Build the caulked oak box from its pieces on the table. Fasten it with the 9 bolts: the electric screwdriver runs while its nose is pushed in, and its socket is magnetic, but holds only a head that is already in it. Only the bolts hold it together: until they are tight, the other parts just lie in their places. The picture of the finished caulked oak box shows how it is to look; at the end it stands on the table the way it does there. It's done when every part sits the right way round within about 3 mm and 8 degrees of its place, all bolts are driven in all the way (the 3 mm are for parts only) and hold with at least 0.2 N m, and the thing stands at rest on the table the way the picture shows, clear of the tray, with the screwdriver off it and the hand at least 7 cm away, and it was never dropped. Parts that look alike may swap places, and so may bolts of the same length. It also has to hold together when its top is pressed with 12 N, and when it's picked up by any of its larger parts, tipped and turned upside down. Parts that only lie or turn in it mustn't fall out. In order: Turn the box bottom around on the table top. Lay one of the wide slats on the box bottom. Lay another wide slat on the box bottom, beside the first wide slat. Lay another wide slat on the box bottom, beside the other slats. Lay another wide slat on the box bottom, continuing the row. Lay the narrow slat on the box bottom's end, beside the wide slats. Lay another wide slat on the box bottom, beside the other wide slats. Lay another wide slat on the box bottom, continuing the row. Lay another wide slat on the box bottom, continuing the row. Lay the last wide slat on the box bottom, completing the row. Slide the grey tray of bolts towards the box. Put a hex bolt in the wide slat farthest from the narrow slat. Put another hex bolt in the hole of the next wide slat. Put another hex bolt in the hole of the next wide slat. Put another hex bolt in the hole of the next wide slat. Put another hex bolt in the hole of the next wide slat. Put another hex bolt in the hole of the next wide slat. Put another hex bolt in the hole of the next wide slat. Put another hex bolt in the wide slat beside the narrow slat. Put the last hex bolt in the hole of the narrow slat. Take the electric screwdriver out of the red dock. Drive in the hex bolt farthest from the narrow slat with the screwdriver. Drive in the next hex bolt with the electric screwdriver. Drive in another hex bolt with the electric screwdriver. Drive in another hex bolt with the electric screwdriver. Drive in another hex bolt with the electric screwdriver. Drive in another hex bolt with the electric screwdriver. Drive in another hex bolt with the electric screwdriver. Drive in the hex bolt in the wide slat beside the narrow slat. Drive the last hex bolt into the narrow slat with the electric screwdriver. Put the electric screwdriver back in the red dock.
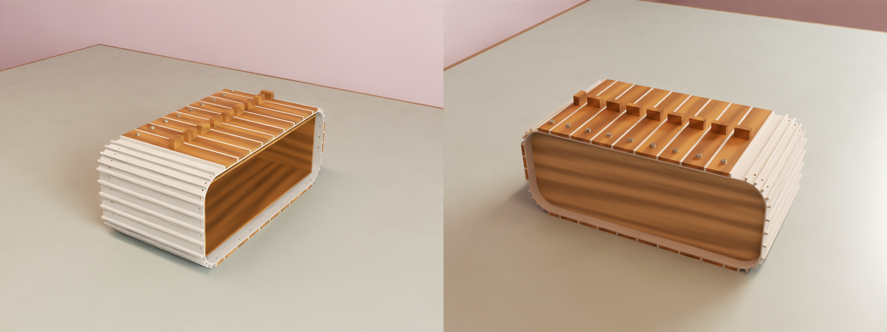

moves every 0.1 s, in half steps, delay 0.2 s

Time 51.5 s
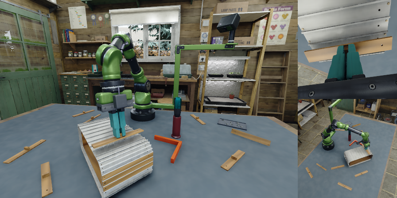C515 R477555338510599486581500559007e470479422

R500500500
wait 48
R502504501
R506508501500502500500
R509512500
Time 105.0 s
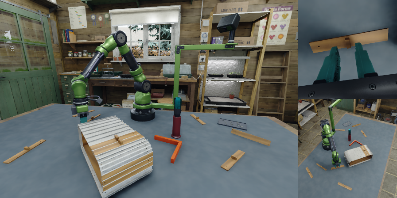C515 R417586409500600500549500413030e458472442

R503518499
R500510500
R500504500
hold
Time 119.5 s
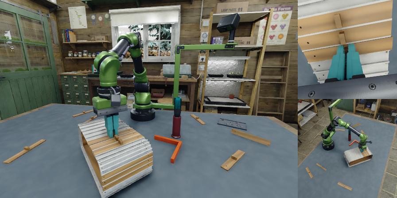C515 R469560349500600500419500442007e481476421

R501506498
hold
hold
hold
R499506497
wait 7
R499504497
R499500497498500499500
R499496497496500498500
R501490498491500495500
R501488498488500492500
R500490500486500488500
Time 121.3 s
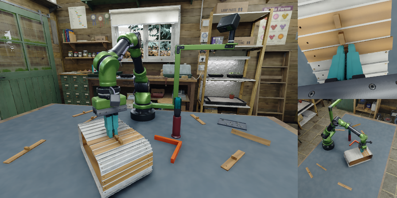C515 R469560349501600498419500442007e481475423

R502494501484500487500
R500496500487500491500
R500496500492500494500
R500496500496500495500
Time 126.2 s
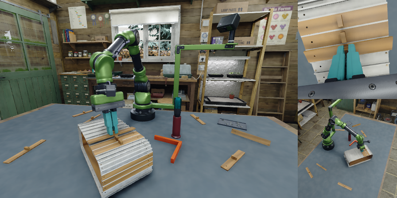C515 R469559349512598484419500442007e478472428

R499504502
R498502504503500504500
R498502504506498505500
R499502502512500508500
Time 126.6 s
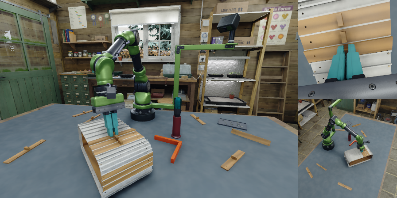C515 R469560350511598485419500442007e478472428

R500504500514500512500
R503504499514500512500
R504506497512500508500
R504508497508500506500
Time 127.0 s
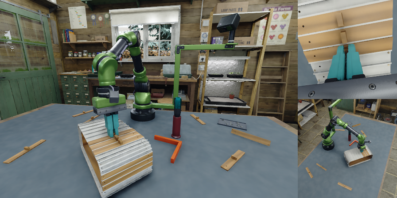C515 R469561350503600495419500442007e481475424

R504508497505500503500
hold
hold
hold
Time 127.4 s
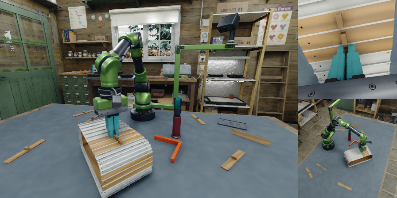C515 R469561350500600500419500442007e482476421

hold
hold
R504508497498500499515
hold
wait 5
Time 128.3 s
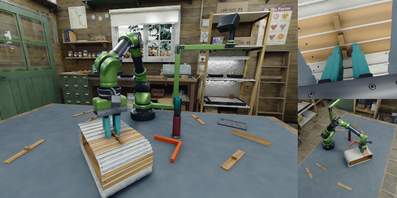C515 R469561349499600499419499442021e482476421

R504506500501500498500
hold
hold
hold
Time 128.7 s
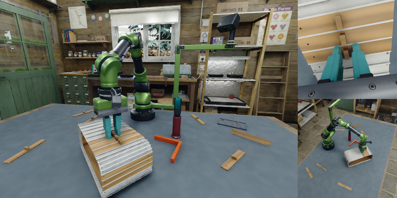C515 R469561349500600500419500442021e482476421

R504506502
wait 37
R504502502
R504498502
R499486502500498500500
R491472500500494500500
R474466502500490500500
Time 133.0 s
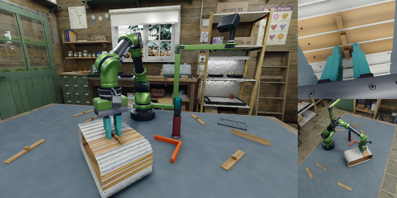C515 R470561350500600500419500442022e482476422

R456462507500486500500
R437466508500482500500
R422474512500480500508
R413488516500480500500
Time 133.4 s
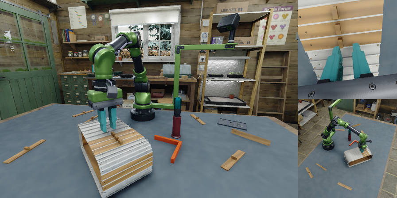C515 R462553351500600500424500435022e479475424

R410498522499480502500
R408506522499482502500
R406510517500484500500
R406514517500486500500e450520497
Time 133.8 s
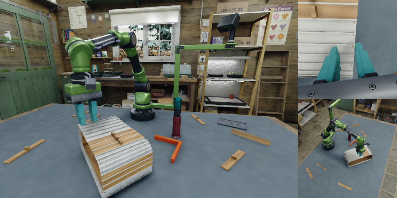C515 R443551355499600500435499424030e471476425

R404516521499486502500
R405520523499484502500
R409528525500486500500
R409534528500486500500
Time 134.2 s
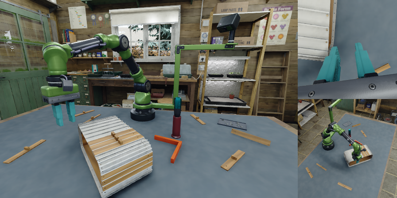C515 R422554359499600499445499417030e460481424

R411536529500486500500
R416540529499486502500
R418544528499484502500
R420546524499484502500
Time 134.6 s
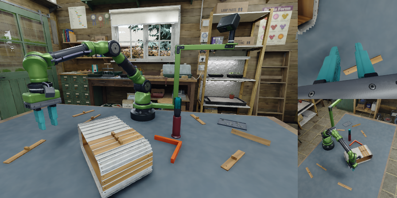C515 R401561365500600499454499411030e450489423

R419546522499484502500
R422548521500482500500
R430550518498480499500
R443548516497482501500
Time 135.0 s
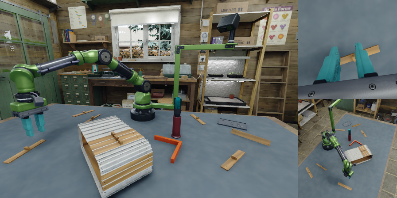C515 R383572370499600499466499406030e438501423

R454542515499484502500
R470532510499488502500
R485520503499492502500
R491510500
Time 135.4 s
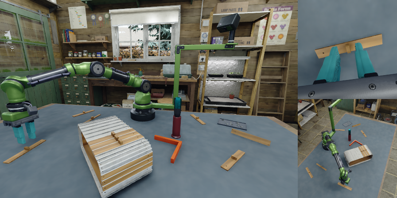C515 R372582374500600498479498402030e432513423

R496504500500498500500
hold
hold
hold
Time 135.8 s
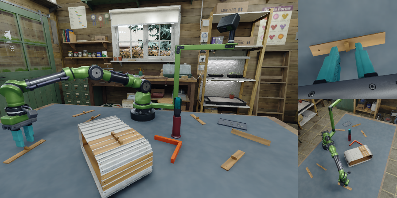C515 R370584374500600498482498402030e431514423

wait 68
R501504498
R501510498
R501518498
R500522500
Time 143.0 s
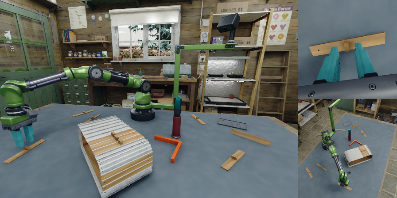C515 R370585374500600498482498402030e431515423

R497522501
R497520501
R499514502
R500508500
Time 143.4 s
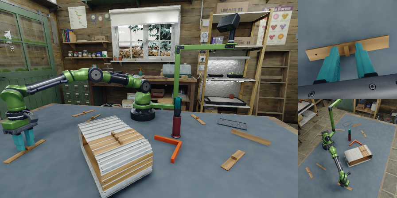C515 R370589374500600498482498402030e430517423

R500504500
hold
hold
R500498500502498501470
